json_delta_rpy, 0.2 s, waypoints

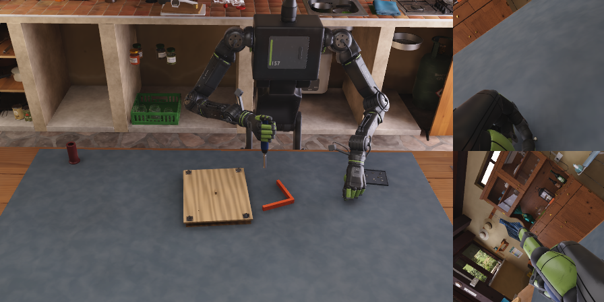R 491 -50 322, 18 98 9, 98 -18 3, 0, tips 65 95 80, 22 46 73, 5 45 74, -12 42 73, -29 45 71. L 519 217 6, 3 -14 -99, -100 7 -4, 0, tips 18 -39 106, 19 -52 108, 7 -44 71, -10 -40 62, -21 -39 57. Base. Camera 1916 -252 1201, -82 0 -57, 0 100 1

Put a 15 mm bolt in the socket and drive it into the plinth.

{"right": {"position": {"x": 0.0, "y": -0.4, "z": 0.2}, "rotation": {"roll": -0.3, "pitch": 0.1, "yaw": 0.0}, "thumb": {"thumb_x": -0.5, "thumb_y": 0.1, "thumb_z": -0.6}, "index": {"index_x": 0.1, "index_y": -0.5, "index_z": -3.6}, "middle": {"middle_x": 0.2, "middle_y": 0.4, "middle_z": -4.6}, "ring": {"ring_x": -0.1, "ring_y": -0.1, "ring_z": -3.4}, "little": {"little_x": -0.1, "little_y": 0.3, "little_z": -0.9}}, "left": {"position": {"x": 0.0, "y": 0.0, "z": -0.1}, "thumb": {"thumb_x": 0.0, "thumb_y": -0.8, "thumb_z": -0.3}, "index": {"index_x": -0.2, "index_y": 0.2, "index_z": -0.6}, "middle": {"middle_x": -0.1, "middle_y": 0.0, "middle_z": 0.4}, "ring": {"ring_x": -0.1, "ring_y": -0.1, "ring_z": 0.2}, "little": {"little_x": -0.3, "little_y": 0.0, "little_z": 0.9}}, "base": {"forward": -0.1, "left": 0.0, "turn_left": 0.0}}
